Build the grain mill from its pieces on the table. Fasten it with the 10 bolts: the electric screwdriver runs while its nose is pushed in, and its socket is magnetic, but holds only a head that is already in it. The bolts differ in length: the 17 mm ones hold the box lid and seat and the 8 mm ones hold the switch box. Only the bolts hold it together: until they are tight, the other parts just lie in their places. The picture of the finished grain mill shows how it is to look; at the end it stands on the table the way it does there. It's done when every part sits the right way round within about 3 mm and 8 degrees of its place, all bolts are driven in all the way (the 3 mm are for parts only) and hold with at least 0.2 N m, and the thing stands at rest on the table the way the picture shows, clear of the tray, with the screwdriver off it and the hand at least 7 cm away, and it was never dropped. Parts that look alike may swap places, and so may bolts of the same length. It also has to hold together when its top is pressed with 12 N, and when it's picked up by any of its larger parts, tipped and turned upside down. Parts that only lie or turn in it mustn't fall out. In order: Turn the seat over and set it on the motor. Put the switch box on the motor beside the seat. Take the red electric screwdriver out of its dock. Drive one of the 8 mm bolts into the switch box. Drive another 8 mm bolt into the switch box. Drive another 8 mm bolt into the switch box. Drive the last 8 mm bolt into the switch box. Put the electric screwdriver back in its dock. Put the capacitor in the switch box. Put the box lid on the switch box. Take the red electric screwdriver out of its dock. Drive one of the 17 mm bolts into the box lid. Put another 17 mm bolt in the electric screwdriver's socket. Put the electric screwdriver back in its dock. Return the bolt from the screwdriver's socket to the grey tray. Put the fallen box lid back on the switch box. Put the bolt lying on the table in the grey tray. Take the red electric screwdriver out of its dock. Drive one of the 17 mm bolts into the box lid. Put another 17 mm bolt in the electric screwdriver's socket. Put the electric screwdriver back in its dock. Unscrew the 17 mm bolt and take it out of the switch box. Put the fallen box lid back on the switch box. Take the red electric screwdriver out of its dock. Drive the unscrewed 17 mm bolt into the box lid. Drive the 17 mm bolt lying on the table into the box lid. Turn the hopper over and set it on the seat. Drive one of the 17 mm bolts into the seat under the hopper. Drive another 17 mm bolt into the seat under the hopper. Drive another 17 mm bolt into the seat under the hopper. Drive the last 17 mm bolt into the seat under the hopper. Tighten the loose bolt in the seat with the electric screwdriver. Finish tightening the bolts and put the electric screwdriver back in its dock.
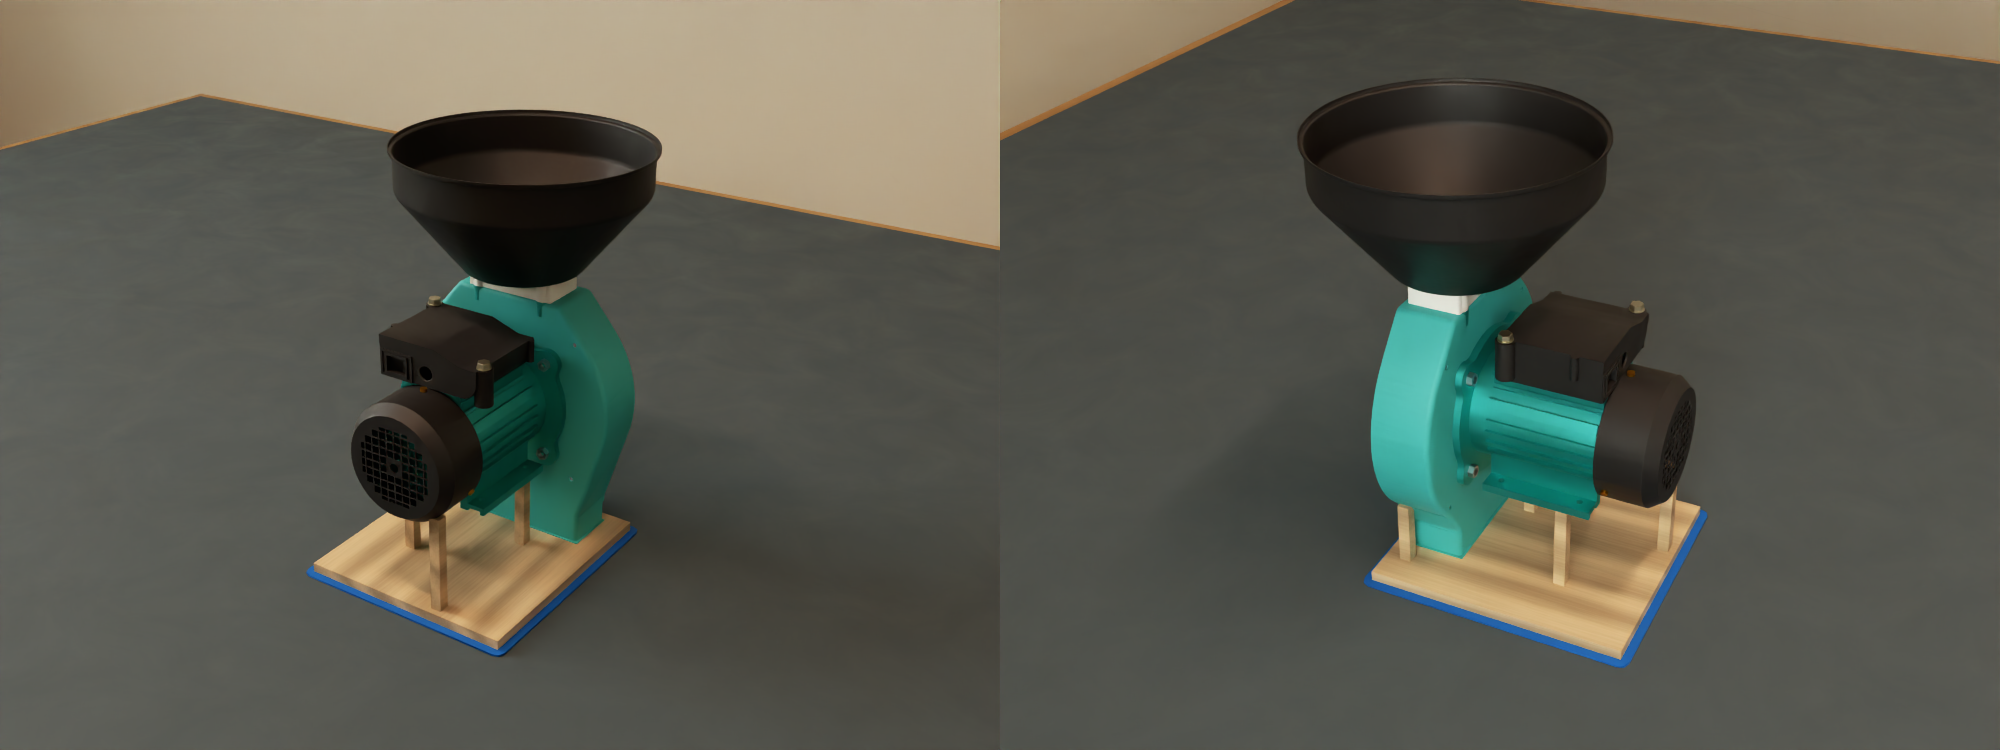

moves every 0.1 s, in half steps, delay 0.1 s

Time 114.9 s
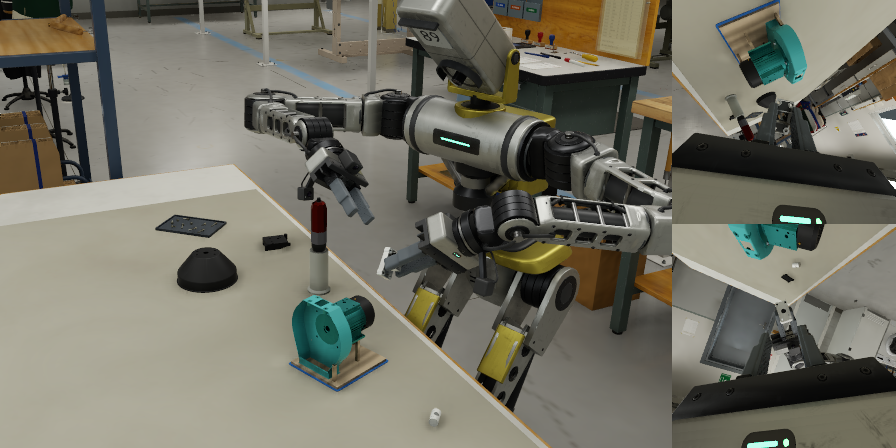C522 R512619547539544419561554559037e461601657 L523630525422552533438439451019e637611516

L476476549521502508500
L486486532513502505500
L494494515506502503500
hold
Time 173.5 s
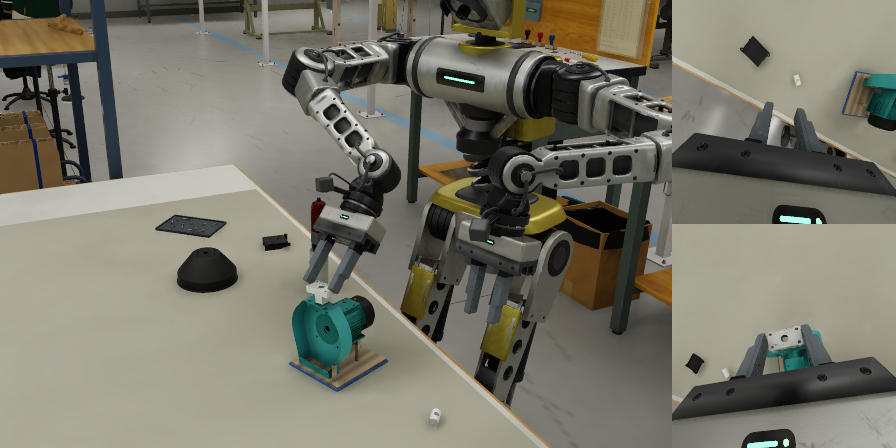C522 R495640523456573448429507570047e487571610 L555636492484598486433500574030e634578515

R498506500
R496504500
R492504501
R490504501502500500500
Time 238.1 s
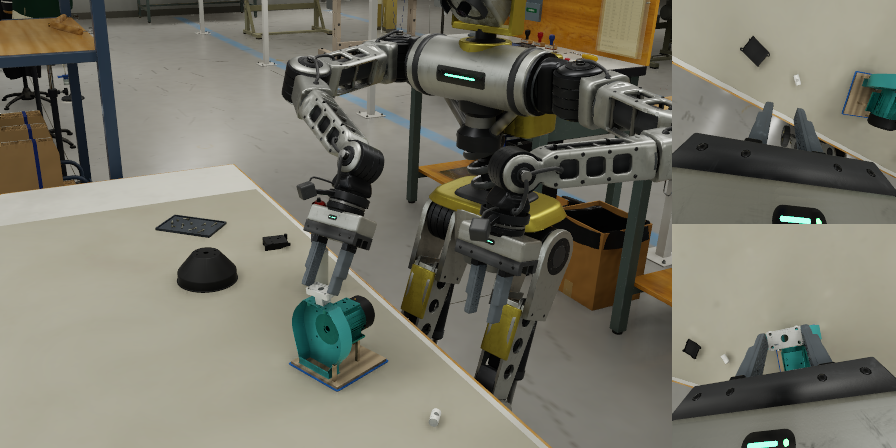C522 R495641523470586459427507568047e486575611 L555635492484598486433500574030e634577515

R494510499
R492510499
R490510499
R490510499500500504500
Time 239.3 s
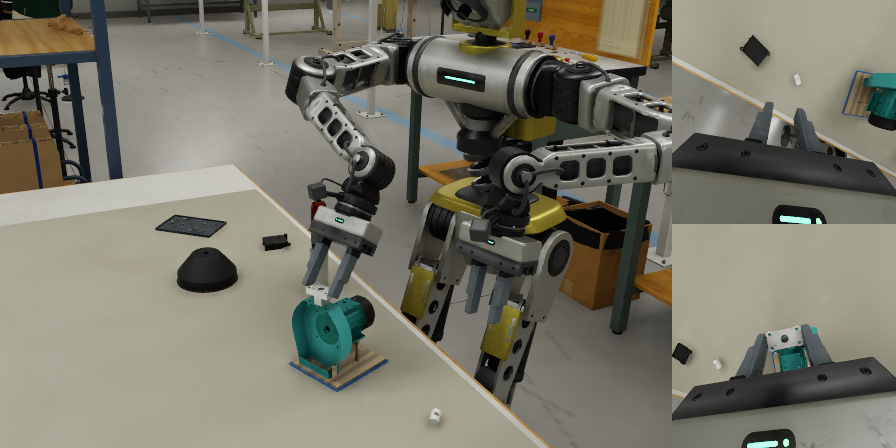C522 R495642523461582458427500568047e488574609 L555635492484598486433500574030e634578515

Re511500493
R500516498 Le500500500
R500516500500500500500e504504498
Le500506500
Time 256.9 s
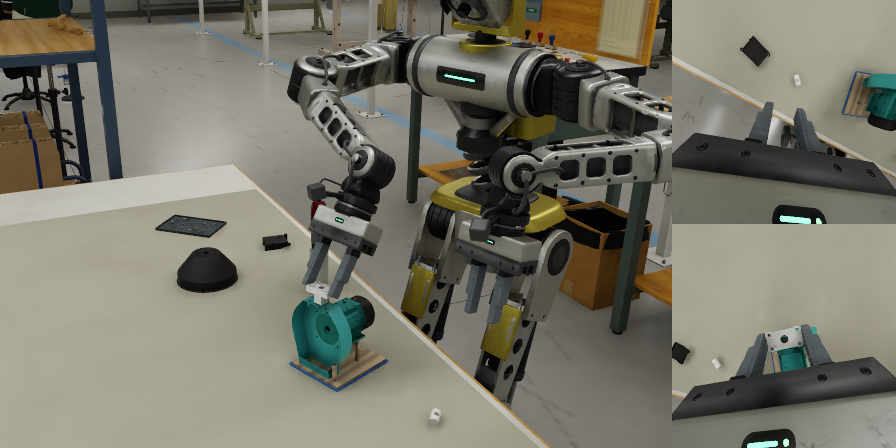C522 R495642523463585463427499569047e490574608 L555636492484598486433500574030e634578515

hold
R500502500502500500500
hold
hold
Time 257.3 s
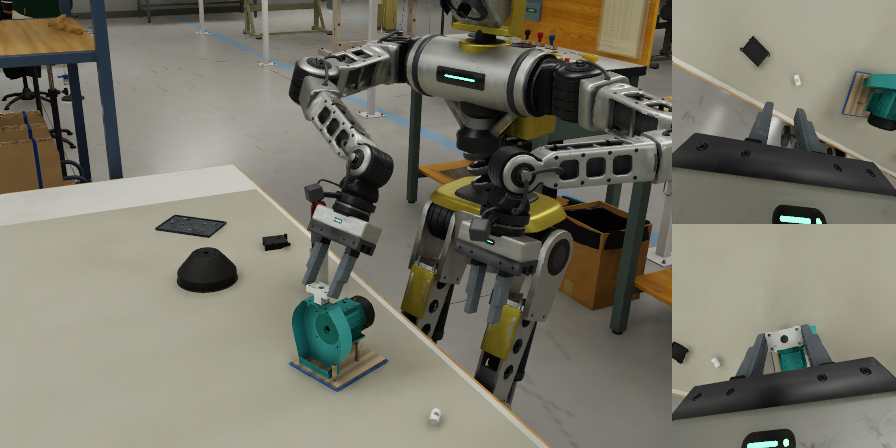C522 R495642523463586464428498569047e490574608 L555635492484598486433500574030e634578515

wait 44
R500504500
R500506500
R500506500502500498500
R500508500
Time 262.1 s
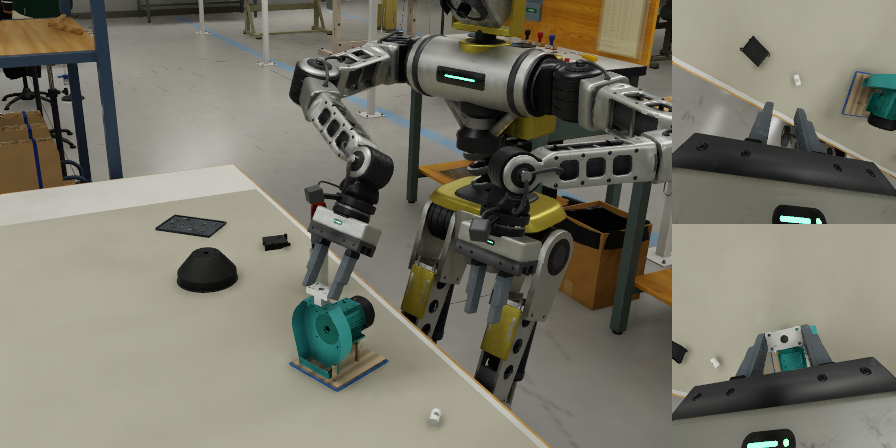C522 R495642523463586464428498569047e490575607 L555636492484598486433500574030e634578515

R500510500
Re504498498
R500512500 Le500502500
hold
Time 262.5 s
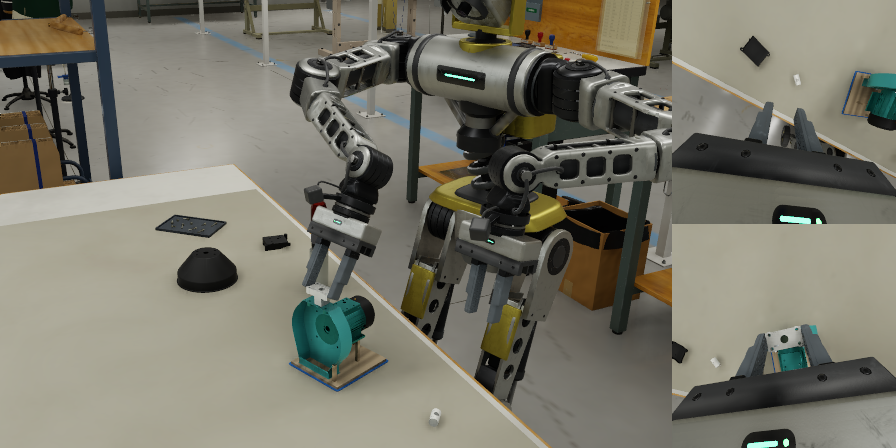C522 R495642523464586464428498569047e491575607 L555635492484598486433500574030e634577515

hold
R500512500502500500500
hold
hold
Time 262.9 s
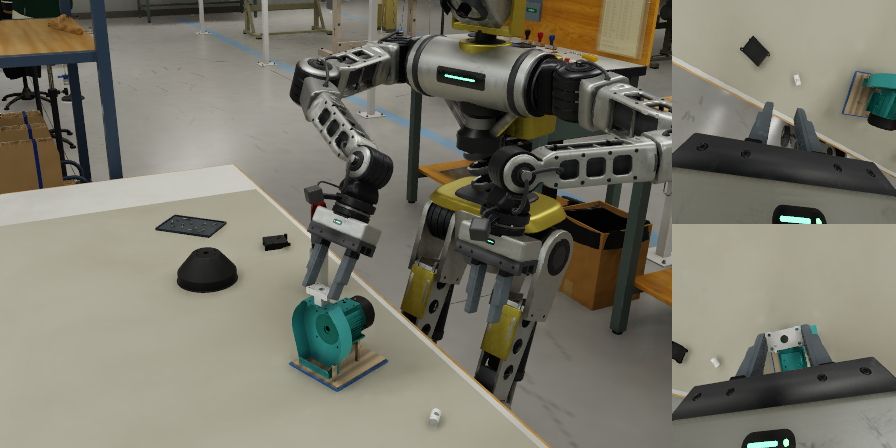C522 R495642523463586464428498569047e491575607 L555635492484598486433500574030e634578515

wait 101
R500508500
R500504500
R500500500
R500498500
hold
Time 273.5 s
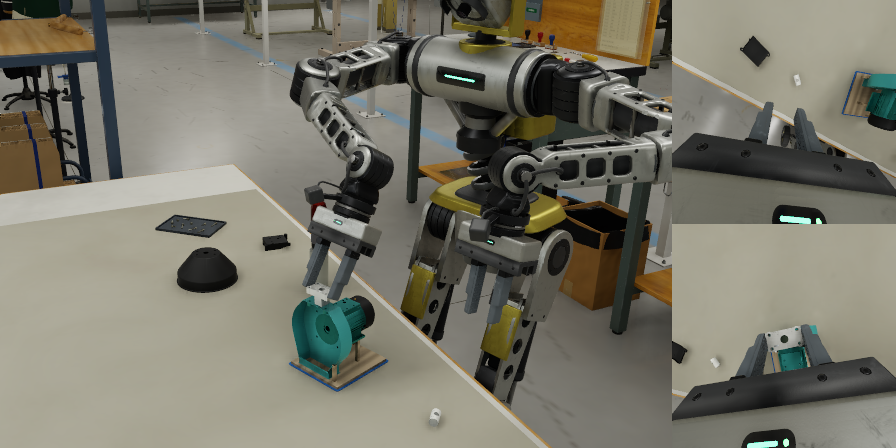C522 R495642523464586465428498569047e491575607 L555636492484598486433500574030e634578515

hold
R500502500
R500504500
R500506500
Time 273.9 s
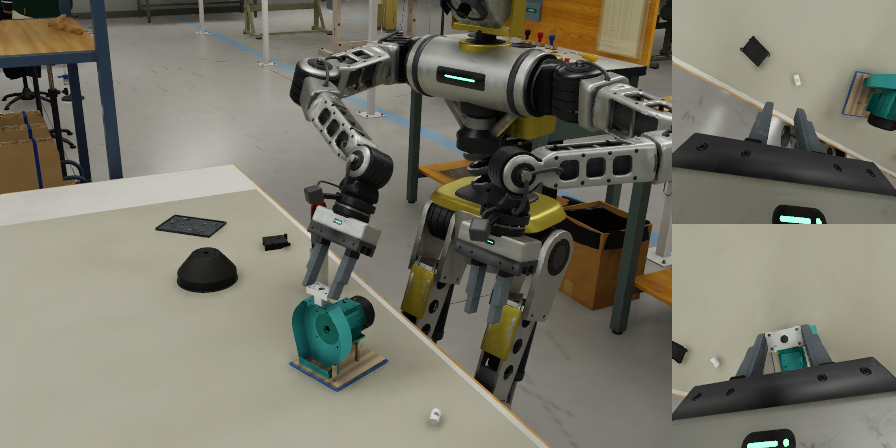C522 R495642523464586465428498569047e491575607 L555635492484598486433500574030e634578515

hold
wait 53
R500504502
R498504502
R498504500
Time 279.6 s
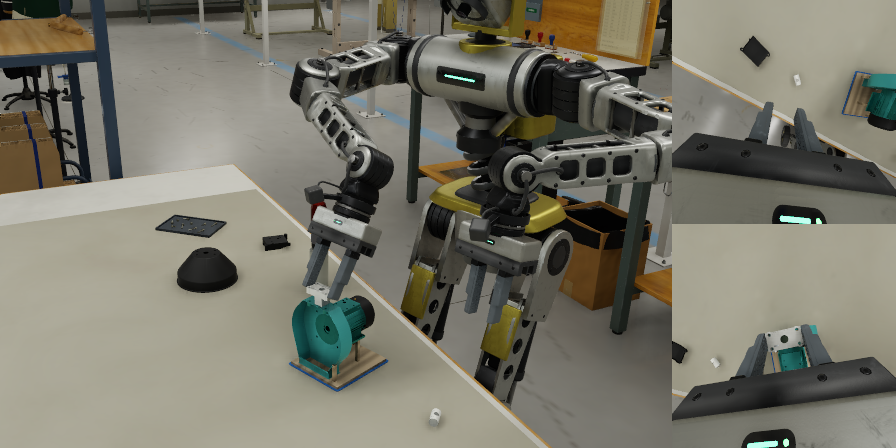C522 R495642523464586464428498569047e490575607 L555636492484598486433500574030e634578515

hold
hold
hold
hold
R500506500
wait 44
R500506498
hold
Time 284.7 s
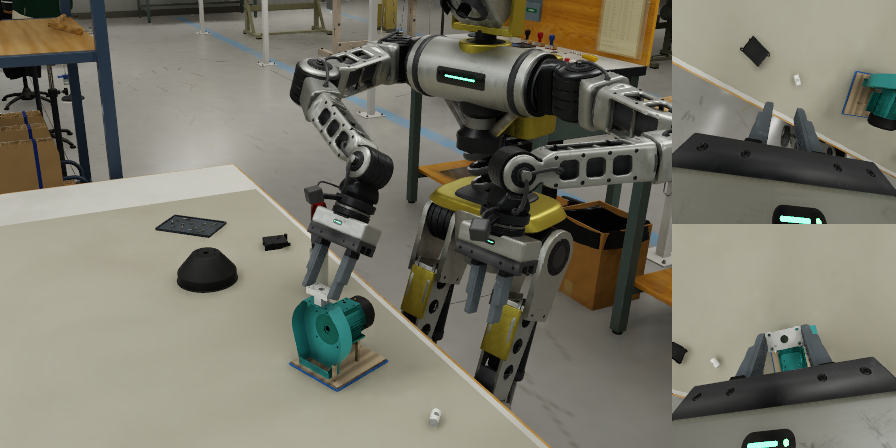C522 R495642523464586465428498569047e491575607 L555635492484598486433500574030e634578515

hold
R502506500
R500506502
R498506502e500494500
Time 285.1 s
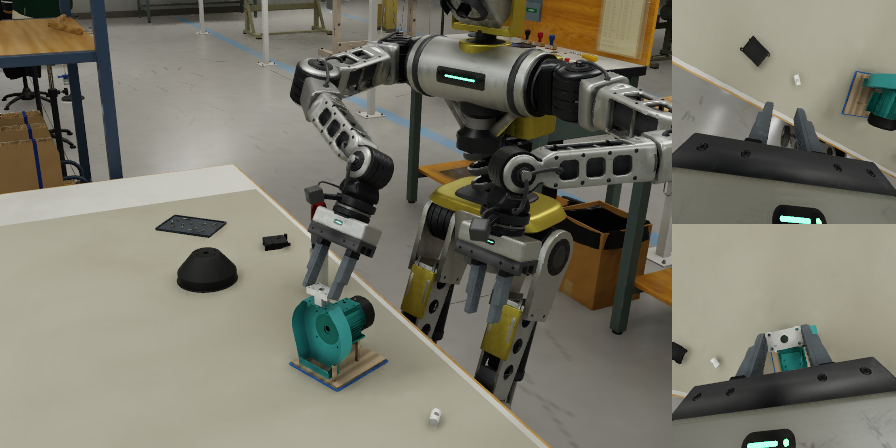C522 R495642523463586465428498569047e491575607 L555636492484598486433500574030e634578515

hold
R498506500
R498506498
R500506498
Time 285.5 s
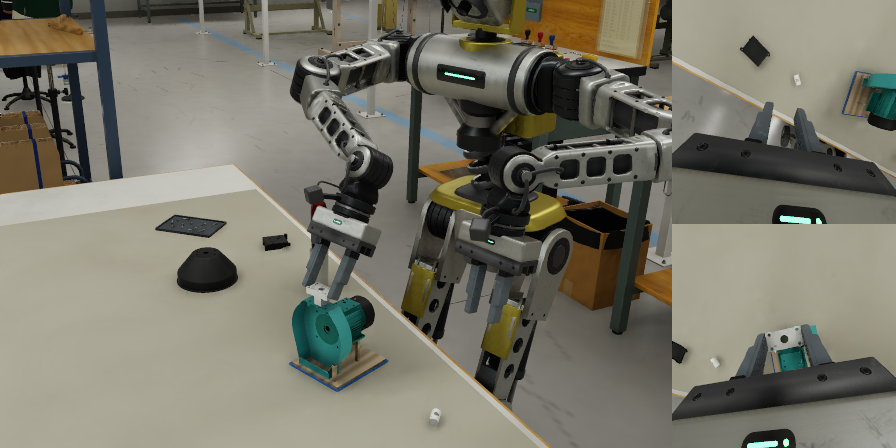C522 R495642523464586465428498569047e491574607 L555636492484598486433500574030e634577515

hold
R500504500
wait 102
R500500500
R500496502
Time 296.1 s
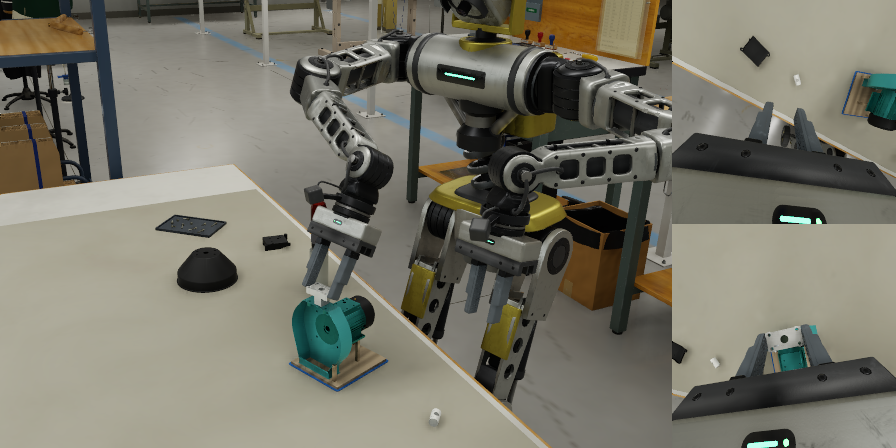C522 R495642523464586465428498569047e491574607 L555636492484598486433500574030e634577515

R502490504
R507488509
R514494514
R518498518
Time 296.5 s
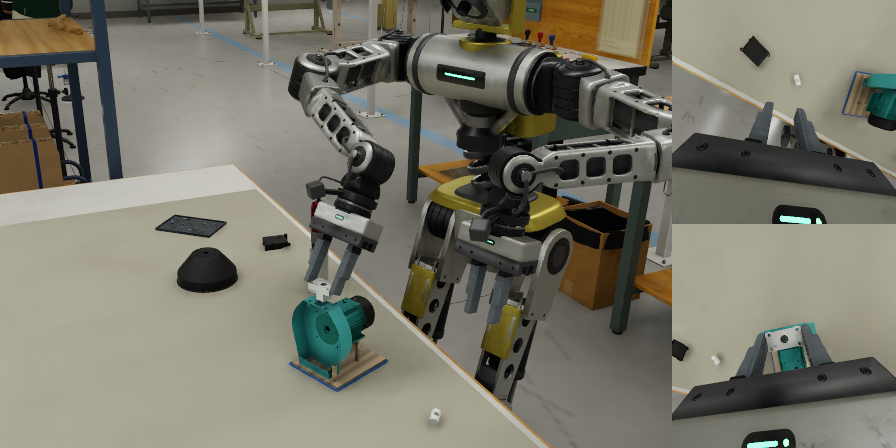C522 R497641525464586465428498569047e489572608 L555636492484598486433500574030e634577515

R516498520
R514500516
R511500511
R507500507
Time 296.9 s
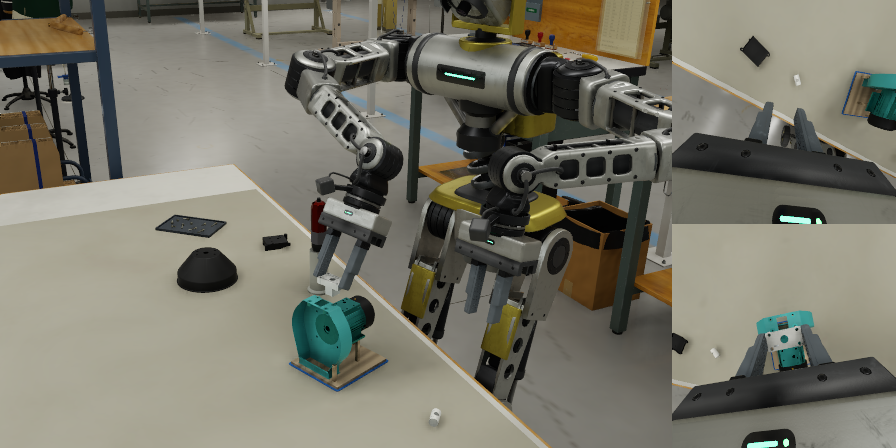C522 R499641528464586465428498569047e488571609 L555636492484598486433500574030e634577515

hold
hold
hold
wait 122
R498500496500500498500
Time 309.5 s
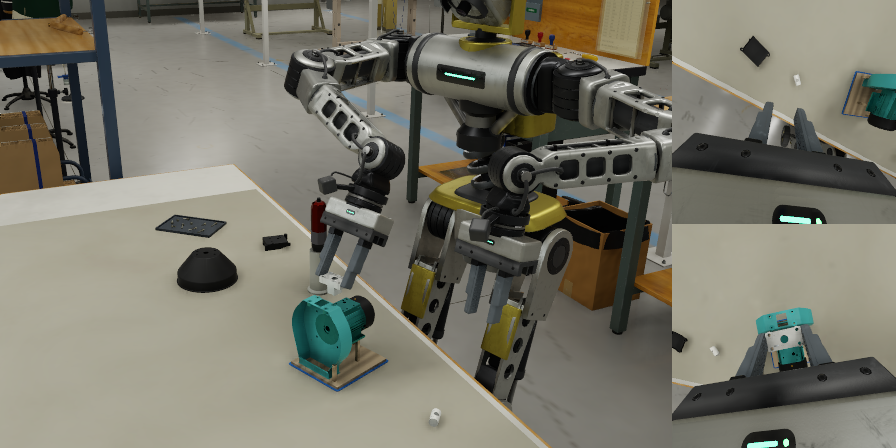C522 R500640529464586465428498569047e488571609 L555636492484598486433500574030e634577515

R493500489500502496500
R486502484499502492500
R481502478501500490500
R479504478501500490500
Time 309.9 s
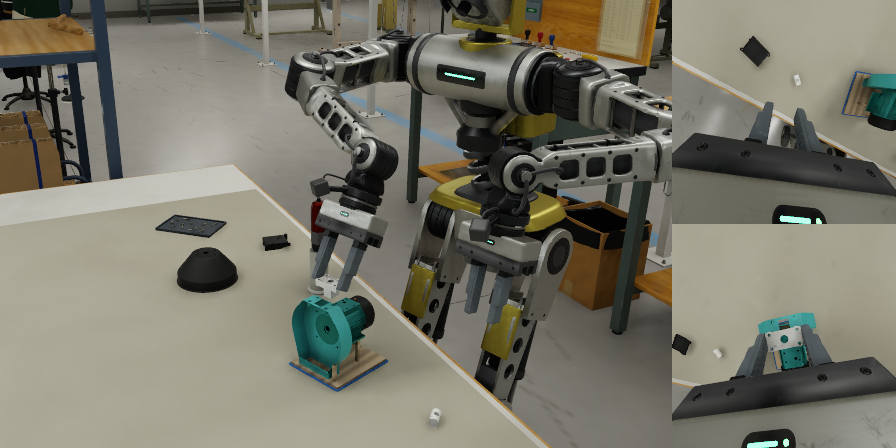C522 R498641526467588465428501570047e488572609 L555636492484598486433500574030e634577515

R486506484499502492500
R491508491499502494500
R496508496500500498500
R498506498
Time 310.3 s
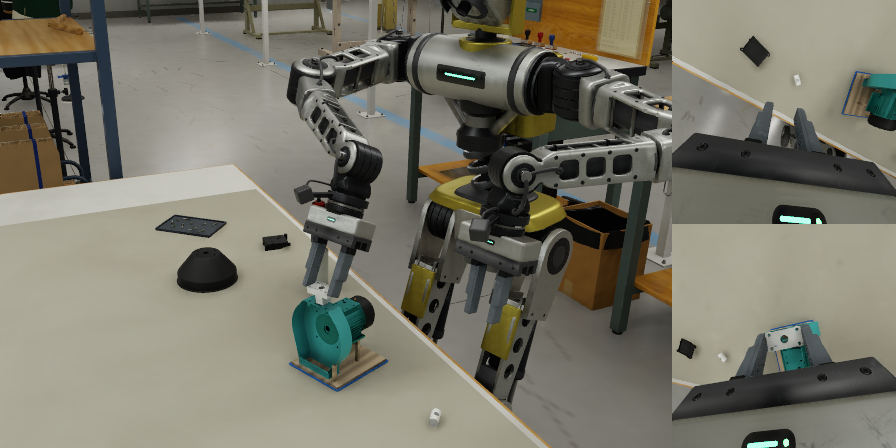C522 R495642523472590466429505570047e489575609 L555636492484598486433500574030e634577515

R498504498
R496504498
R494504501
R494506501500500504500
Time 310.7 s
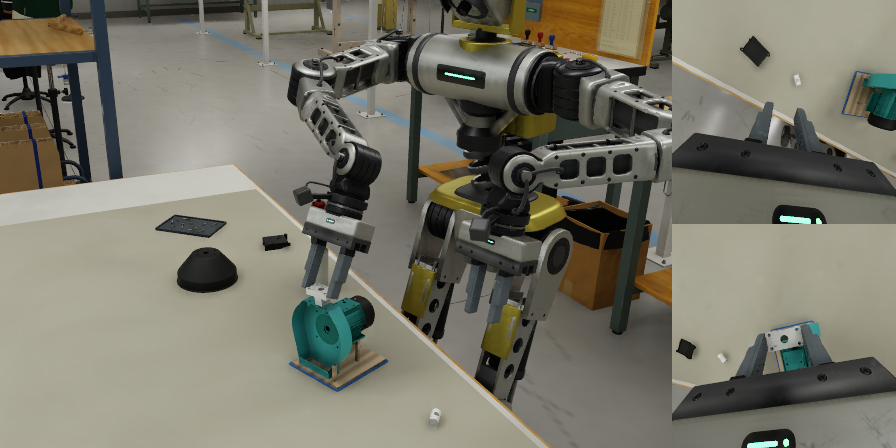C522 R494642523472589465429505570047e489576609 L555636492484598486433500574030e634577515

R498506500501500506500
R498506500501500508500
R500508500501500510500
R500508500501500508500
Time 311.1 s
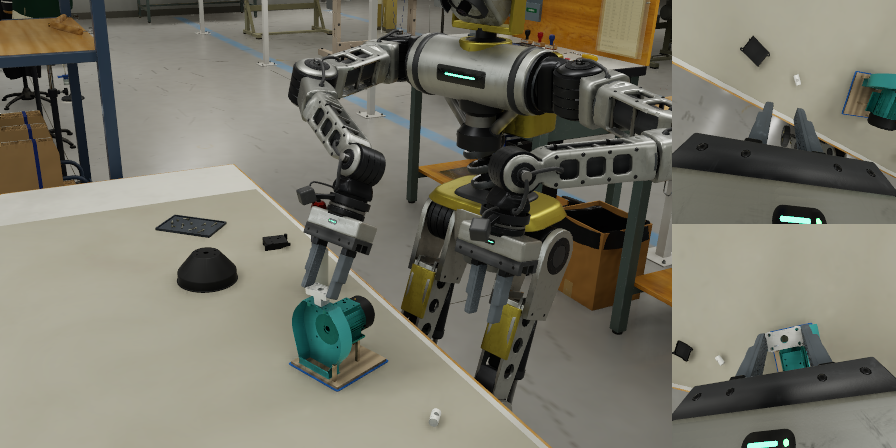C522 R495642523467588465429501570047e490575608 L555635492484598486433500574030e634577515

R500510500501500506500
R500510502501500506500
R502512502
hold
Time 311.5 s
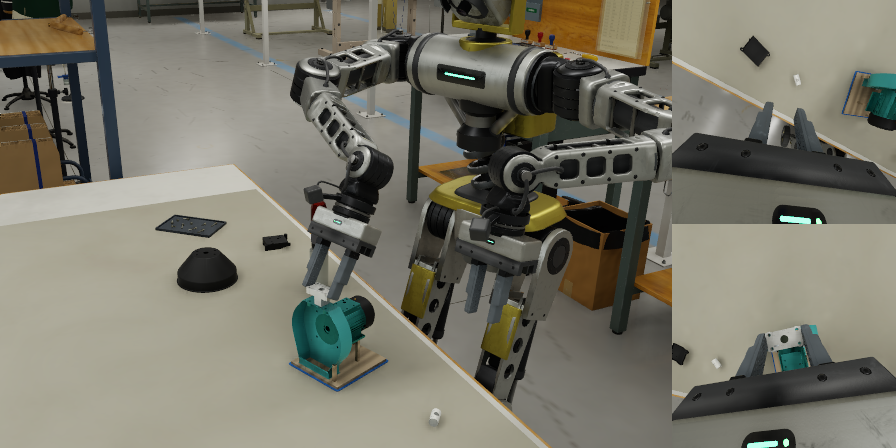C522 R495642523463586464429498570047e491575607 L555635492484598486433500574030e634577515

hold
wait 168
L494502499500502502500
L484506500502504504500
L470512504505508507500
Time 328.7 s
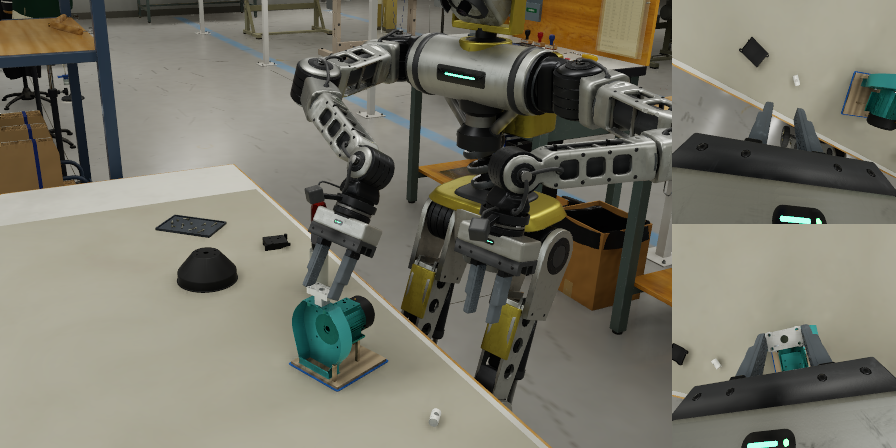C522 R495642523463586464429498570047e491575607 L553636492483598487434498575030e633578515

L450516506506514515500
L430520506509520521500
L416526508509524525500
L410528509509526527500
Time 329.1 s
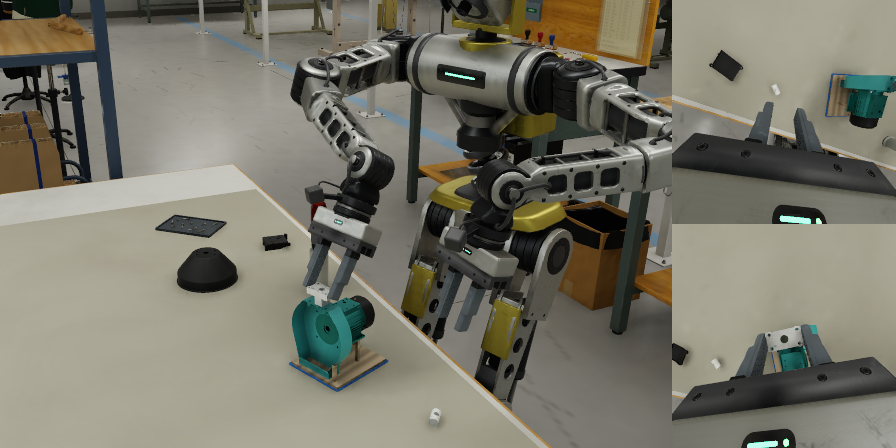C522 R495642523463586464429498570047e491575607 L539640494467594496446484583030e626581513

L408528509507526529500
L406526509508524531500
L409528511506524532500
L409526511504524532500
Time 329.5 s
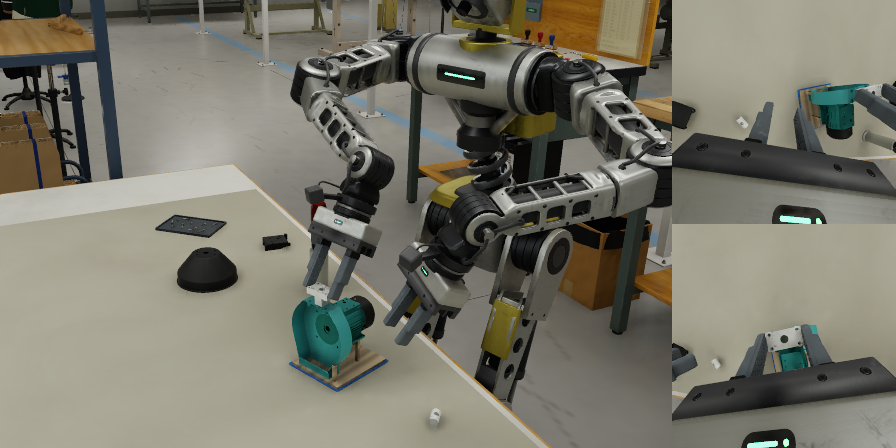C522 R495642523463586464429498570047e491575607 L518646496447584510469470590030e615589513

L408526509504524532500
L412524508504522532500
L422522507504518530500
L440518507501512522500
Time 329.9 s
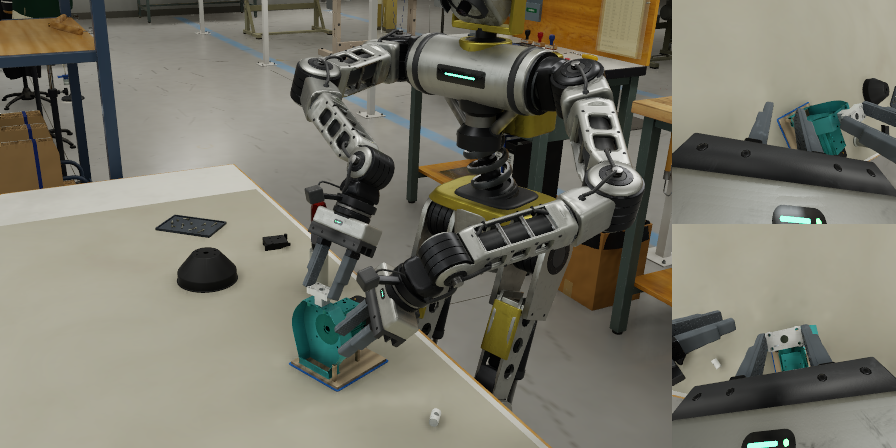C522 R495642523463586464429498570047e491575607 L501651498433571522490462592030e604597516

L460512505500508514500
L478506501501506510500
L492504499500502504500
hold
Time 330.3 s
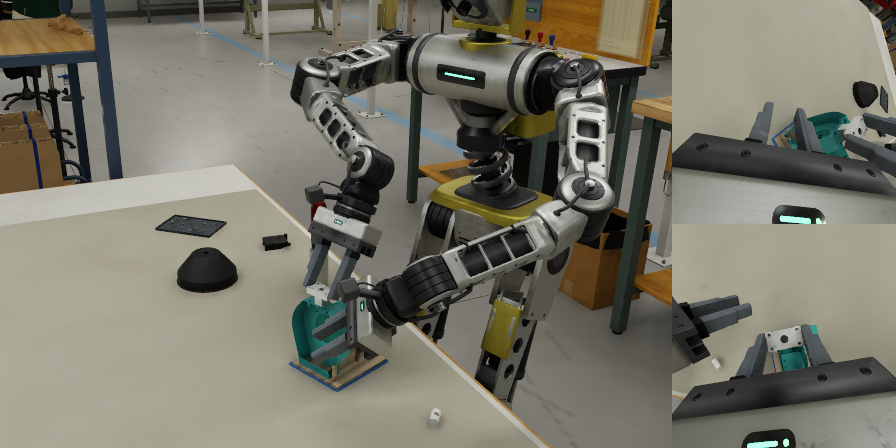C522 R495642523463586464429498570047e491575607 L494653499428564526499461592030e595603519

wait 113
R500510502
R500506502
R500502502
R500500502 L500500500
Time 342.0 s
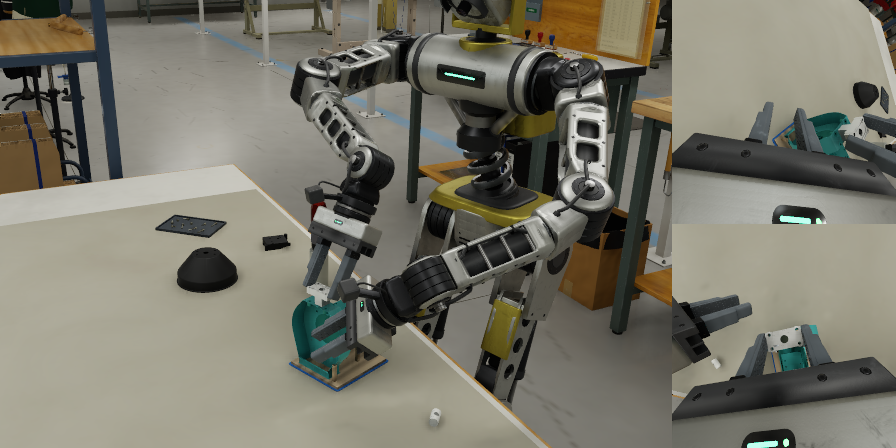C522 R495642523463586465429498570047e491575607 L494653499428564526499461592030e595603519

hold
hold
R500502500
R500504500
R500506500
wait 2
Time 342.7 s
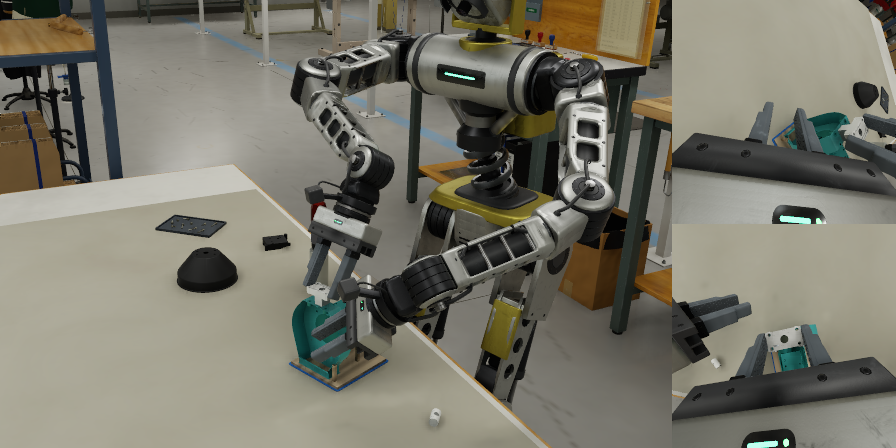C522 R495642523463586465429498570047e491575607 L494653499428564526499462592030e595603519

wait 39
R500502500
R500500500
R500498500
hold
R500500500
R498504500
hold
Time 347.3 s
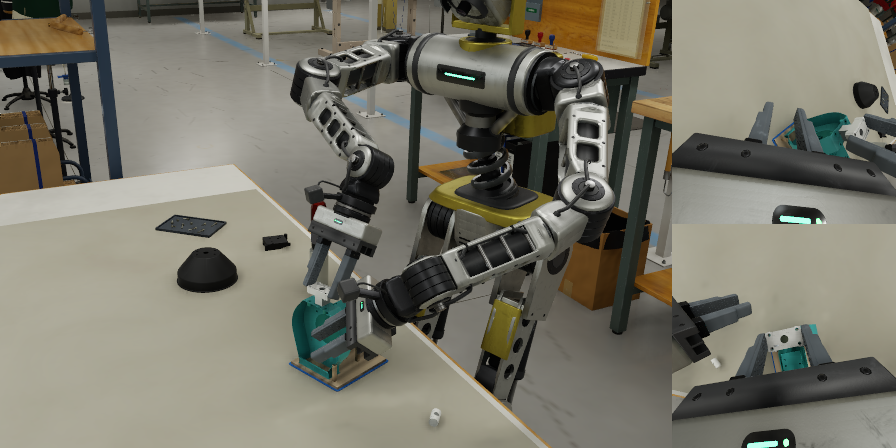C522 R495642523463586465429498570047e491575607 L494653499428564526499461592030e595603519

R500506500
hold
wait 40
R500502502
R500500502
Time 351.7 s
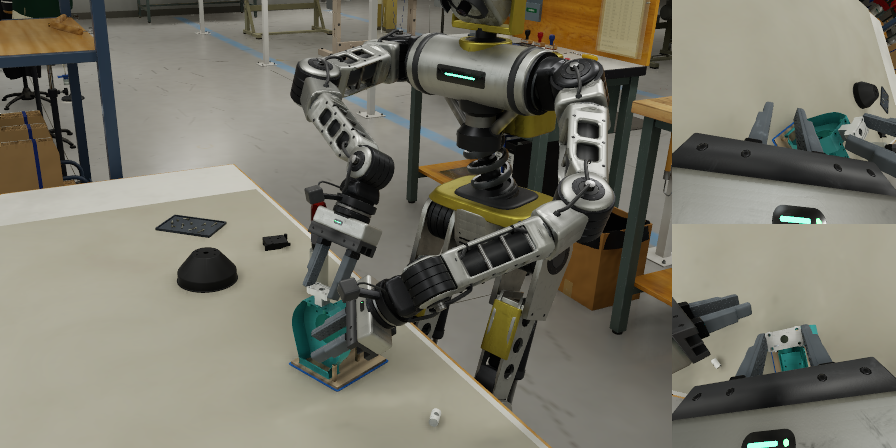C522 R495642523463586465429498570047e491575607 L494653499428564526499461592030e595603519

R500498500
R500498500
R500500500
R500502500
R500504500
R500506500
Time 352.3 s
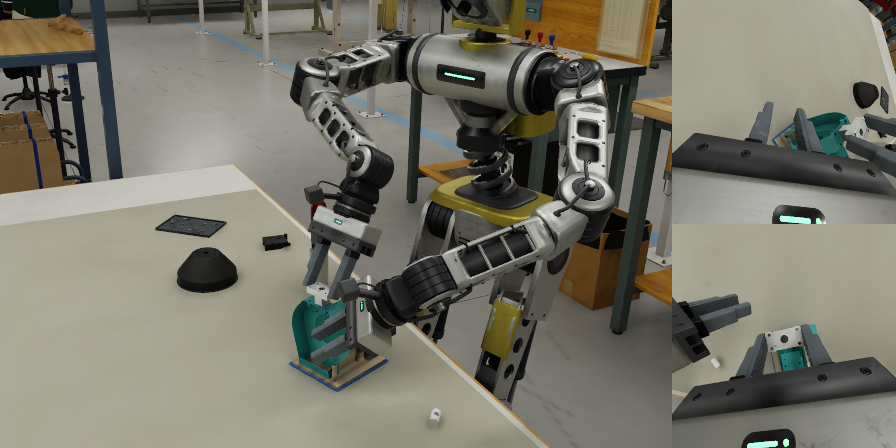C522 R495642523463586465429498570047e491575607 L494653499428564526499462592030e595603519

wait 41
R500502500
R500500500
R500498500
hold
R500500500
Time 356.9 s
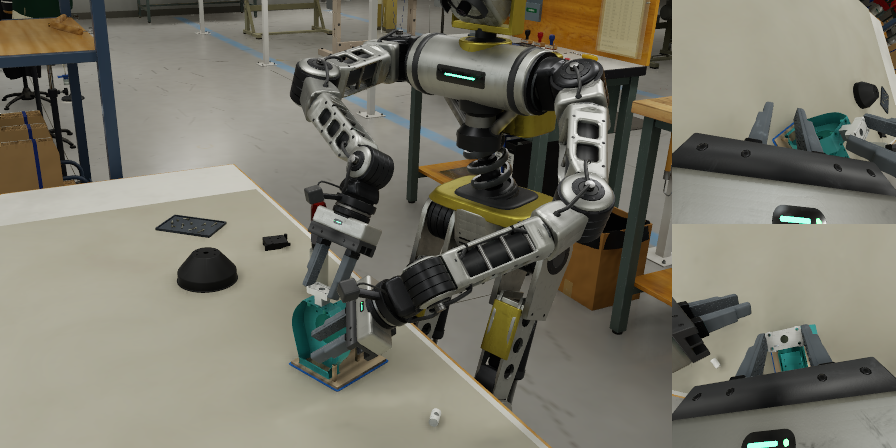C522 R495642523463586465429498570047e491575607 L494653499428564526499461592030e595603519

R500502500e502494498
R500504500 Le503496494
R500506500
hold
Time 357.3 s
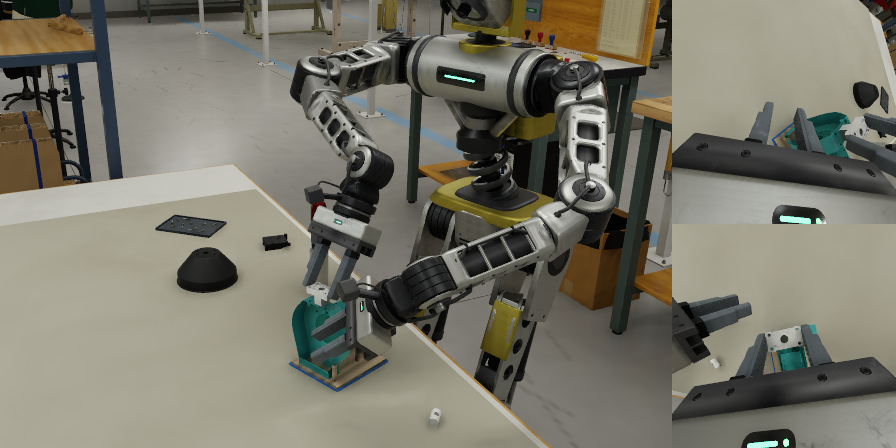C522 R495642523463586465429498570047e491574607 L494653499428564526499461592030e595603518

hold
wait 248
R500502500
R500498500502500498500
R500496500501500494500
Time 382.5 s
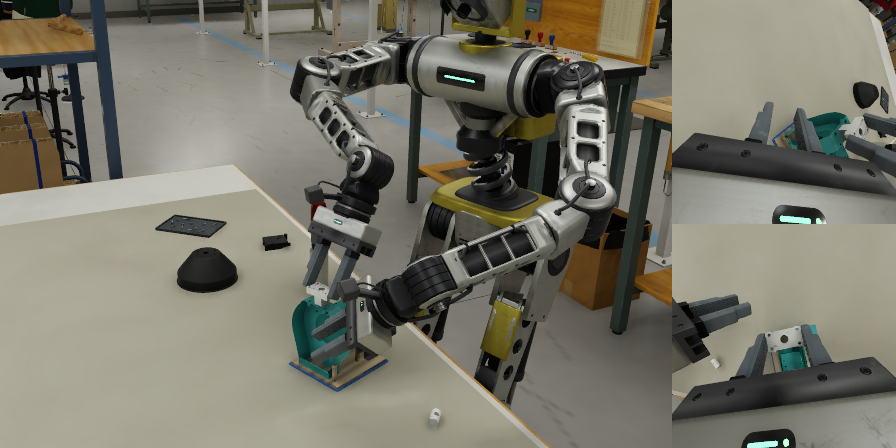C522 R495642523463586465429498570047e491574607 L494653499428564526499461592030e595603519

R500496500501500490500
R502498498501500488500
R502500498499500488500
R500502500499500490500
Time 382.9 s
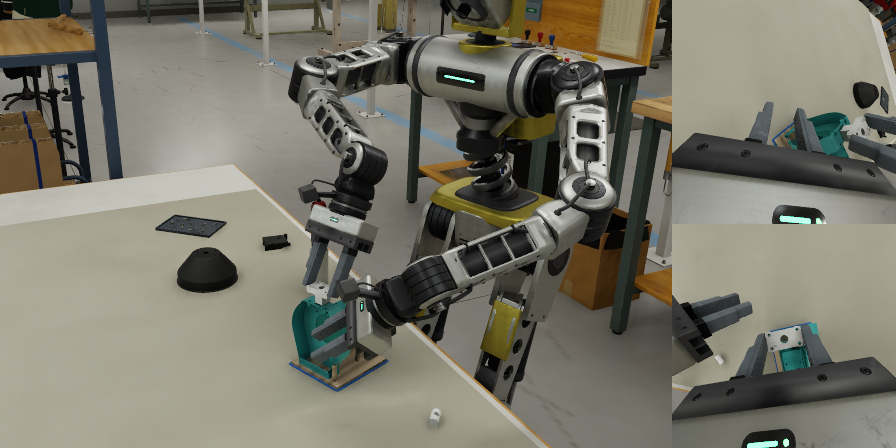C522 R495642523470589466429503570047e489575608 L494653499428564526499461592030e595603519

R498504500501500492500
R500504500
R502504500
R502504500
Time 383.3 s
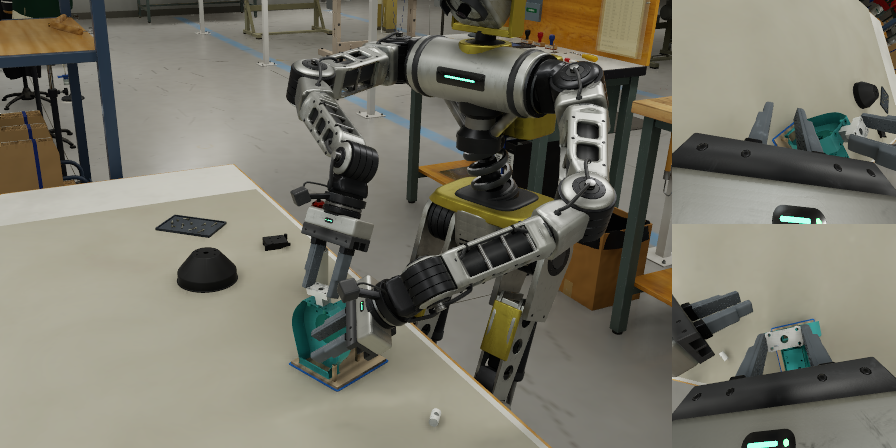C522 R495642523475590466429506570047e488576609 L494653499428564526499461592030e595603518

hold
hold
hold
R500504500
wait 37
R498504500
hold
R496506498
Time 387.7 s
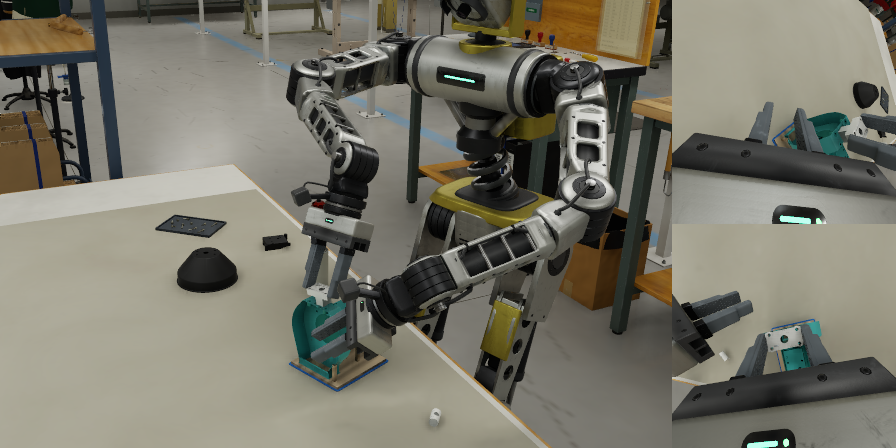C522 R495642523474590465429507570047e488576609 L494653499428564526499461592030e595603519

R494506501
R494506501
R492506501
hold
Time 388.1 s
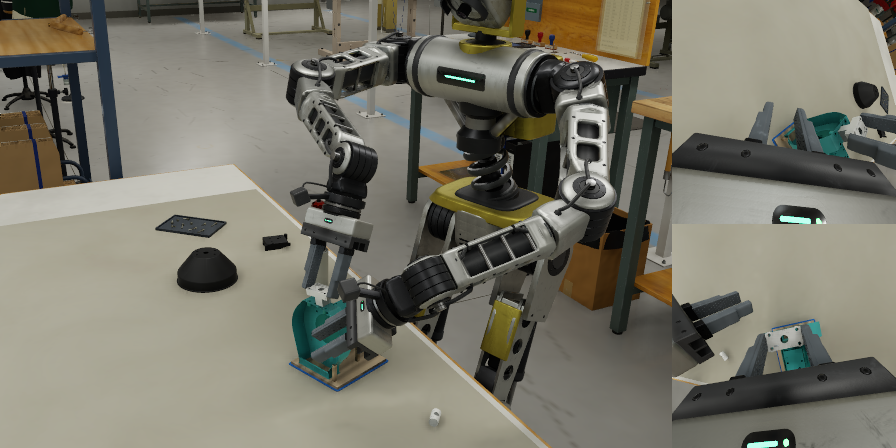C522 R494643523475590465429507570047e488576609 L494653499428564526499461592030e595603519

hold
hold
hold
hold
hold
hold
hold
hold
hold
hold
R496506500
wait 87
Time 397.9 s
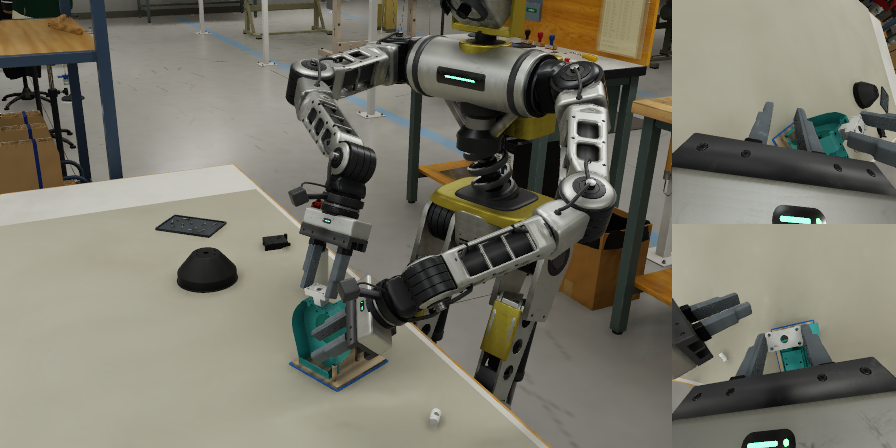C522 R494643523475590465429507570047e488576609 L494653499428564526499461592030e595603519

hold
hold
hold
hold
hold
hold
hold
hold
hold
hold
hold
hold
hold
hold
hold
hold
hold
hold
hold
hold
hold
hold
R496506500
hold
R494506501
hold
R492506501
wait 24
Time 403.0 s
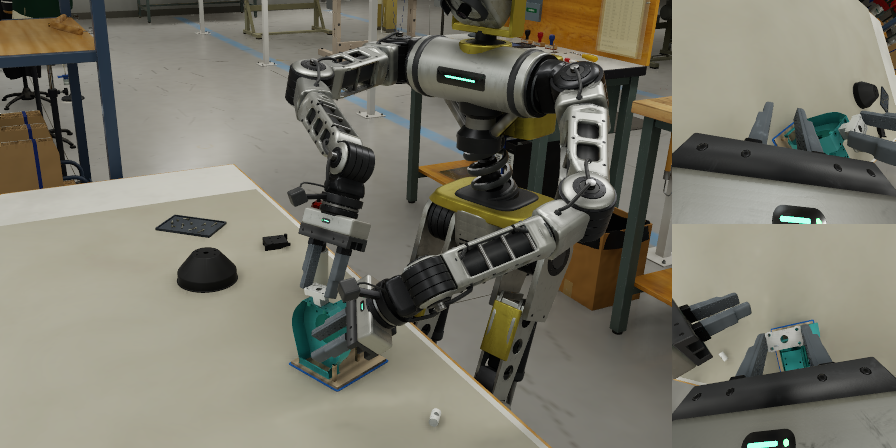C522 R494643523475591466429507570047e488576609 L494653499428564526499461592030e595603519

hold
hold
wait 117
R494500499498502504500
R494500499499502506500
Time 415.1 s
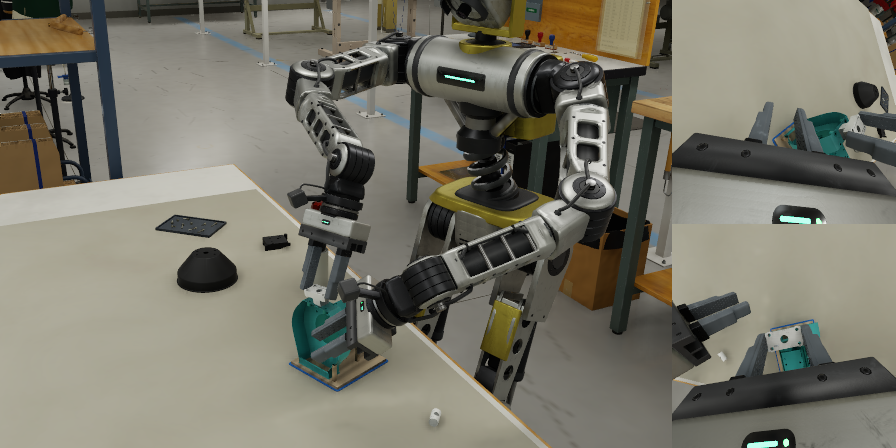C522 R494643523475591466429507570047e488576609 L494653499428564526499461592030e595603519

R496500498501500508500
R496502498499500510500
R498502500499500510500
R498502498499500510500
